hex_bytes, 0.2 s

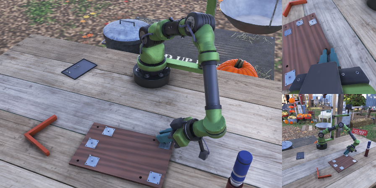R 66 711 631, -64 66 40, 53 0 84, 12. Camera 1502, -1 64 77, 100 1 0

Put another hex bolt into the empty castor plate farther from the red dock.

8F083A82F7947CB887DDF
